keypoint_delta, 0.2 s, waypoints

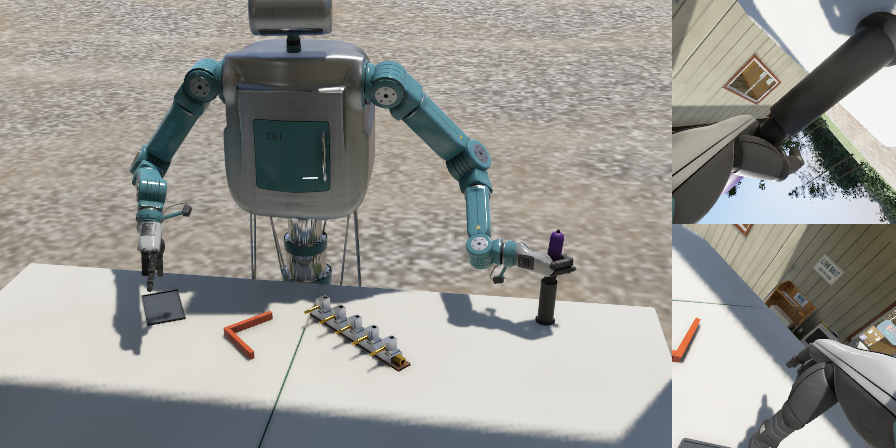R -453 938 1665, 1 98 -21, 1 -21 -98, 72, tips 15 -13 123, 16 106 124, 7 43 74. L 554 924 1699, 96 0 29, -29 11 95, 0, tips 36 -52 113, 20 -35 86, 5 -36 78. Base. Camera 1841, -1 43 90, 100 2 0

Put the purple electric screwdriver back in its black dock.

R500500500502498496501501504t500500500i500499500m500500500 L501501501474507591528488410t480563510i501433540m499436548 B499500500
